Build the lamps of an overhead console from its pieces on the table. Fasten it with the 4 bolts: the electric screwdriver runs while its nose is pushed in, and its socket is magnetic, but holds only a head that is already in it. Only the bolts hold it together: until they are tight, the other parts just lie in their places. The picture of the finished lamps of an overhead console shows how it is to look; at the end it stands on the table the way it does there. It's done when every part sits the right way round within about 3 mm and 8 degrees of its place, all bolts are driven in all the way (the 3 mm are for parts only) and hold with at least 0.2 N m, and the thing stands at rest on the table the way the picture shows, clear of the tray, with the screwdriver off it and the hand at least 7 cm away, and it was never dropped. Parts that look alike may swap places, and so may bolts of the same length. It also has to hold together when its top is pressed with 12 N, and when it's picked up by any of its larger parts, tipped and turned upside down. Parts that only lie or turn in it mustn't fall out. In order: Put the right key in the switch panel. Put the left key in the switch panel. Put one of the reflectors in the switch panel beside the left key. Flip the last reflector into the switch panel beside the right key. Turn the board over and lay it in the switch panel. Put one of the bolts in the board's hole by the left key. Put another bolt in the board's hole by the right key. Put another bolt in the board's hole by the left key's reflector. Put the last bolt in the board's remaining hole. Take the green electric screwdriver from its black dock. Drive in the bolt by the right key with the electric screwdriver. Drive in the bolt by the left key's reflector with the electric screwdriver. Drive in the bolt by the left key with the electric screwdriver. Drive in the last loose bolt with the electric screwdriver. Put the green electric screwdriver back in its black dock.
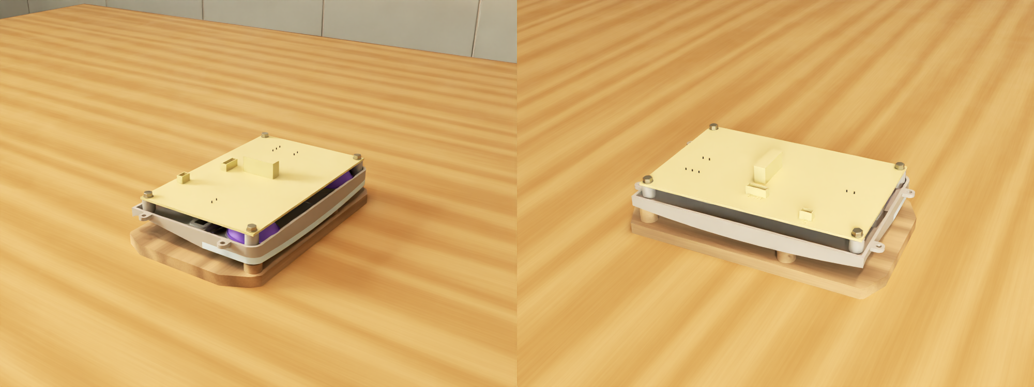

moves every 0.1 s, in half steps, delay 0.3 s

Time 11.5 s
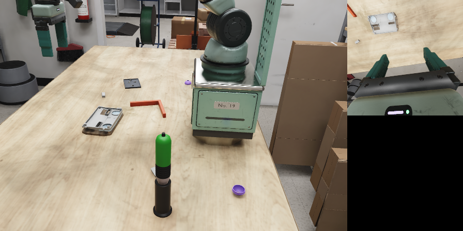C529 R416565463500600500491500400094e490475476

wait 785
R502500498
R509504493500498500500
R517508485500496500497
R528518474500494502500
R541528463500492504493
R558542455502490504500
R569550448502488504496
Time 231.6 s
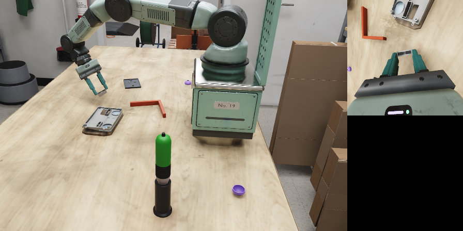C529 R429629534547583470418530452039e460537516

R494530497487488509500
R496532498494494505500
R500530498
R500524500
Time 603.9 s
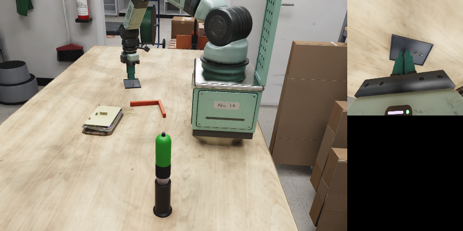C529 R454635594500600499559499419006e486518549

R478488412510488477500
R473492395512486473500
R473492391514484473500
R474490385516482473500
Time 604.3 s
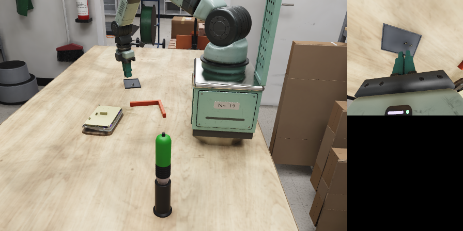C529 R451630582510599503563497422006e481512539

R480488386519482471500e448508359
R483490390523482472500
R481494392524482474500
R479494390526480474500
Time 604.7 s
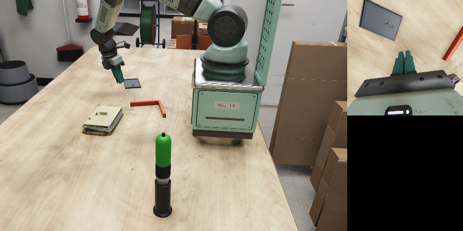C529 R446628560527595516571492430006e468510516

R479492392528480474500
R480490388532478477500
R481488394534478479500
R481488392534478481500
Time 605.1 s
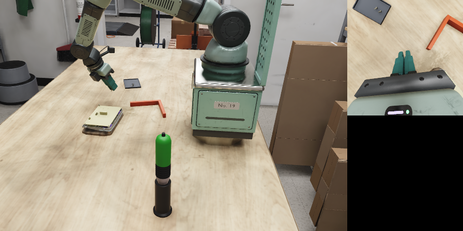C529 R442626537541584537578489438006e461515487

R481490394536478481500
R481492396538476483500e530570388
R477492394539476487500
R473492399537476489500
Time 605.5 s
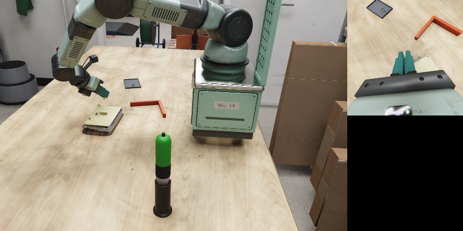C529 R438624515544566561585491448006e462524460

R471490399537476491500
R473494413533478495500
R474500424528482496500
R481510440522486498500
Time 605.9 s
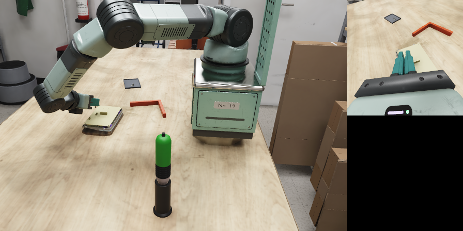C529 R432622493537542583592494462006e468538439

R488520455514490499500
R496524476508494499500
R499524490
R500518500
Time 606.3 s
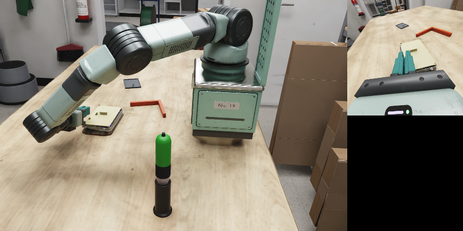C529 R428623479527525593596498473006e473553431

R500512502
R498506502
hold
R498502500
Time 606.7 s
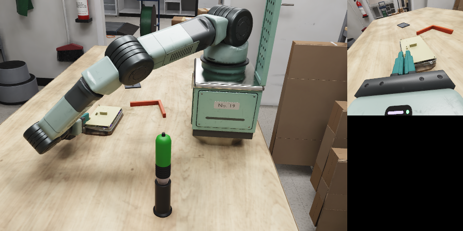C529 R427627476525523594597498474006e474561431

hold
hold
hold
hold
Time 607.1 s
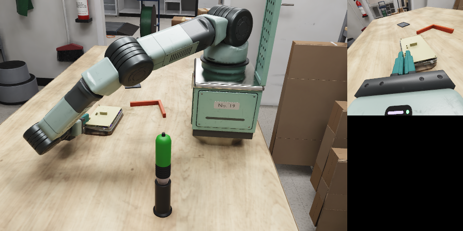C529 R427628476526523594597498474006e473562432

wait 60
R498500502498500502500
R498502504
R498504504
R500506502
R500506500
R500506500
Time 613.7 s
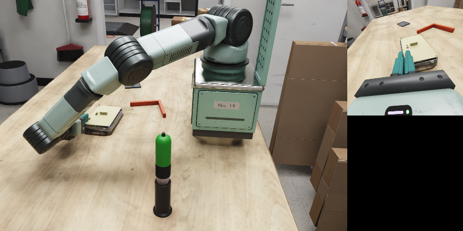C529 R427628477525524594597499474006e473561432

R500506500
R500506502
R500508502
hold
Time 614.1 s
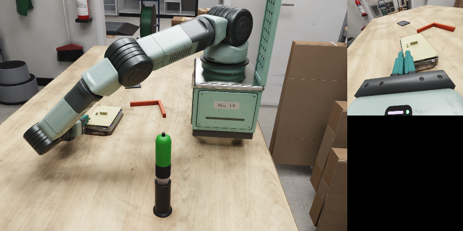C529 R427629477525524594597499474006e473562433

R500500500
R500500502
hold
hold
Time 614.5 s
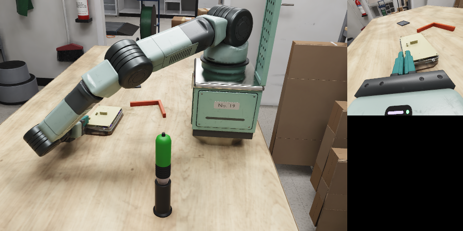C529 R427630477526523594597499474006e473564433

hold
hold
hold
hold
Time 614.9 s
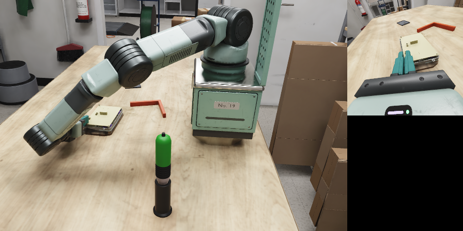C529 R427629477525524594597499474006e473563433

hold
hold
hold
hold
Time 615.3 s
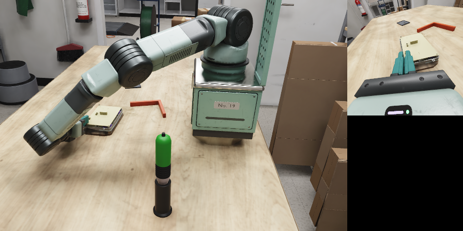C529 R427629477525524594597499474006e473563433

hold
hold
R500500500500500500514
R500500500500500500512
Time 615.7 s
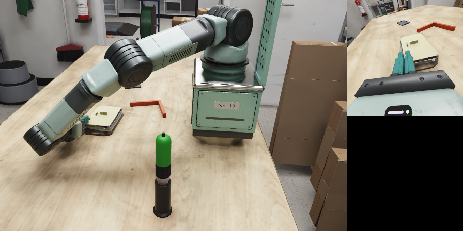C529 R427629477525524594597499474006e473563433

hold
hold
hold
hold
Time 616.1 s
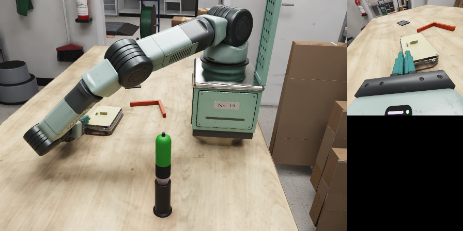C529 R427629477525524594597499474010e473563433

hold
hold
hold
hold
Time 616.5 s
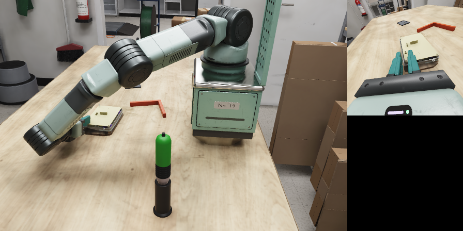C529 R427629477525524594597499474018e473563433

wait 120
R500498502
R500494502
R502488500
R502480500500500502500
R503474508498504504500
R504470522495508508500
R508470543491514515500
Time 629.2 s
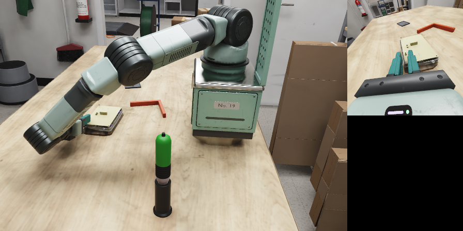C529 R427628477525524594597499474018e473562432

R515476560486520523500
R522486576483526531500
R528498593481534536500
R531504605478542542500
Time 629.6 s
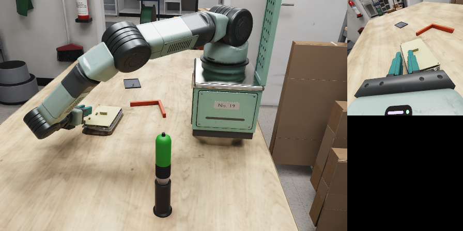C529 R428622483530530590594505467018e472552432

R533504603478546544500e472430564
R531504603480548544500
R527506601482550545500
R525504605482552545500
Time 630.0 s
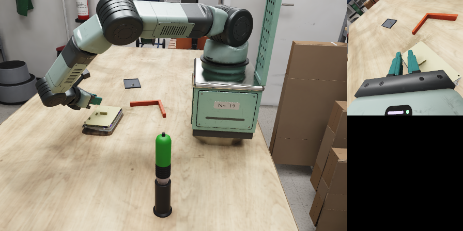C529 R434622503540551576579523443018e468537440

R523500604484552545500
R521498602486552541500
R523500604486556541500
R522500598487556539500e500460614
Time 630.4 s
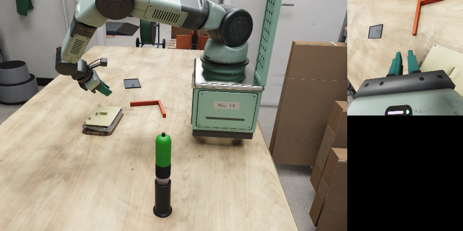C529 R440622524543573553544534417018e462524457

R523498602489558539500
R521496602489556537500
R521494604489554537500
R519494604489554535500
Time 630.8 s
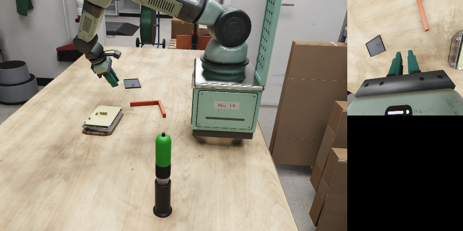C529 R445622545536589529497532405018e461514480

R519498602489554533500
R519502600489552531500
R518504590492546527500
R517504578494538524500e534508575
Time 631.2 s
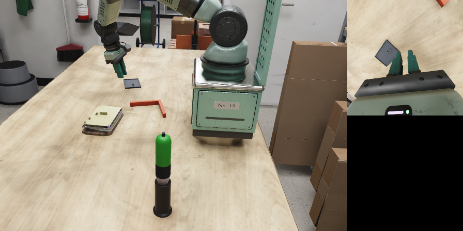C529 R449621566520597511454519413018e466508506

R516504566494530518500
R510504545495518512500
R508504529497510506500
R505504512500504504500
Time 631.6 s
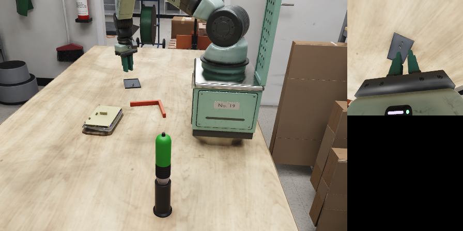C529 R453622584503600501427503432018e474508526

hold
hold
hold
hold
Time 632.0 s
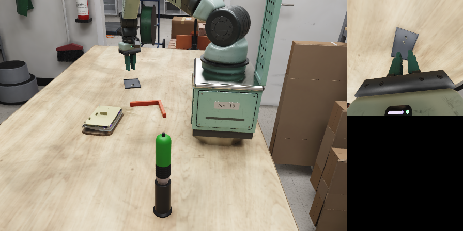C529 R455623590499600500422499437018e477510533

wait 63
R500504500
R502510500
R500522500
R498534500
R498544500498500498500
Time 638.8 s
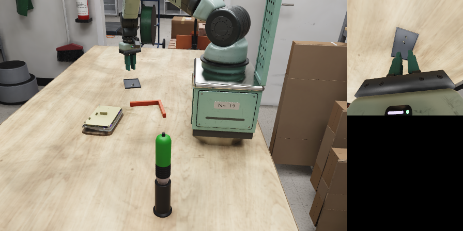C529 R455623590499600500423499437018e477510533

R502550500
R502550500
R500542500
R500532500
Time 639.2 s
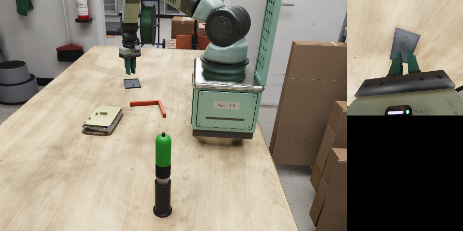C529 R455629590499600499423499437018e476514535

R500524500
R500516500
R500510500
hold
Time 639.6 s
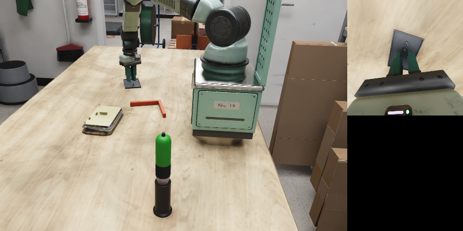C529 R455638590500600499423499437018e475521537

R502502500
hold
hold
hold
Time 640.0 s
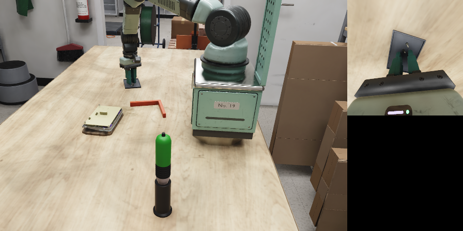C529 R455640590500600499423499437018e475523538

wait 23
R500502500
R502504500
R502506500
hold
R500504500
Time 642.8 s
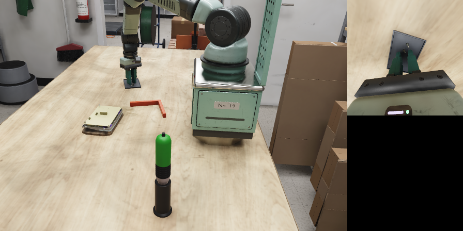C529 R455641590500600499423499437018e475523538

R500504502
R500500500
hold
hold
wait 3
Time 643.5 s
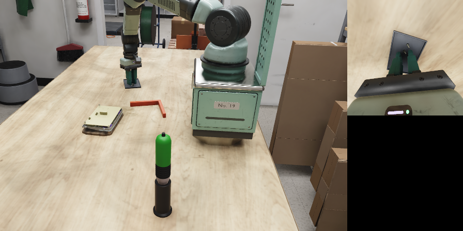C529 R455642590500600499423499437018e475523538

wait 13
R500500502500500500497
hold
hold
R500500500500500500497
R500500500500500500497
hold
R500500500500500500497
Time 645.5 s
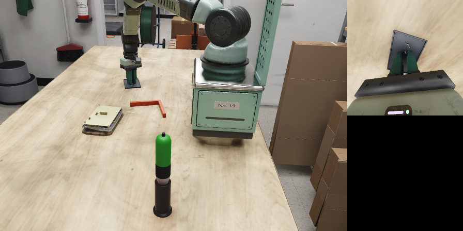C529 R455641590500600499423499437015e475523538

hold
R500500500500500500497
hold
R500500500500500500497
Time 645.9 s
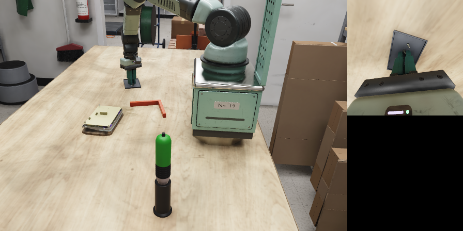C529 R455641590500600499423499437008e475523538

hold
hold
R500500500500500500507
hold
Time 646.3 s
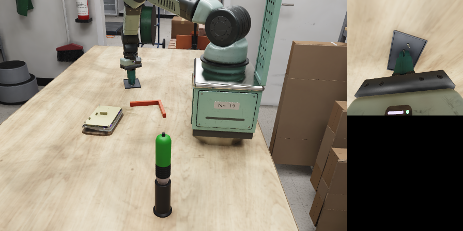C529 R455642590500600499423499437002e475523538

hold
hold
hold
hold
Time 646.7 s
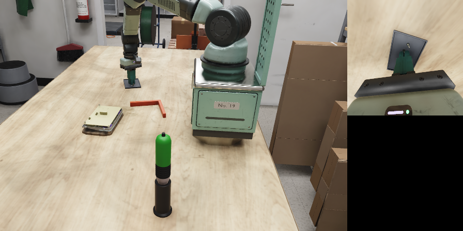C529 R455642590500600499423499437002e475523538

hold
hold
hold
hold
hold
hold
R500500500500500500515
R500500500500500500511
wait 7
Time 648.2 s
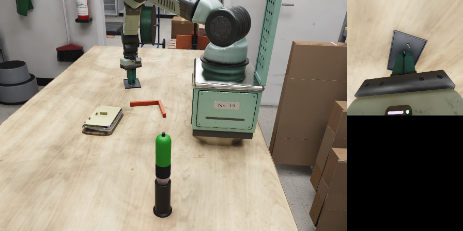C529 R455641590500600499423499437013e475523538

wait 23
R500498498
R500494498
R498488500
R498480500
R500466500500500500504
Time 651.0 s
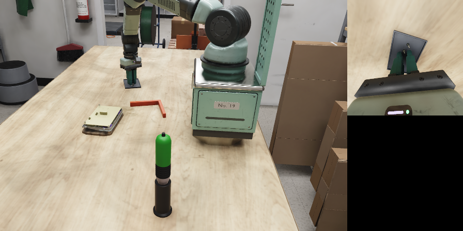C529 R455641590500600499423499437013e475523538

R500454498
R500446500
R500446500
R500450502
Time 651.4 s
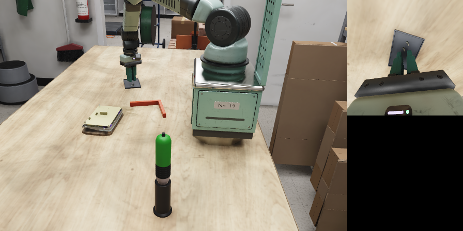C529 R455636590500600499423499437017e476520537

R500460500
R498472500
R500488498
hold
